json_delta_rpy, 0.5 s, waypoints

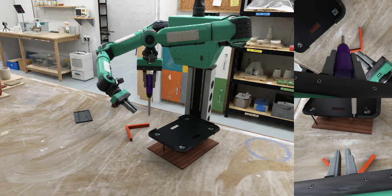R 615 -111 125, -6 82 -57, 100 9 1, 9. L 645 -2 293, 0 0 -100, 42 -91 0, 29. Base. Camera 1539 510 650, -80 -47 -38, -51 86 1

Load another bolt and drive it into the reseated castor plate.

{"right": {"position": {"x": 16.4, "y": -118.9, "z": -26.2}, "rotation": {"roll": -23.0, "pitch": -2.2, "yaw": 14.4}}, "left": {"position": {"x": 53.5, "y": 58.2, "z": -23.9}, "rotation": {"roll": -0.1, "pitch": -0.1, "yaw": -0.1}, "grip": 0.17}, "base": {"forward": 0.0, "left": 0.1, "turn_left": 0.0}}
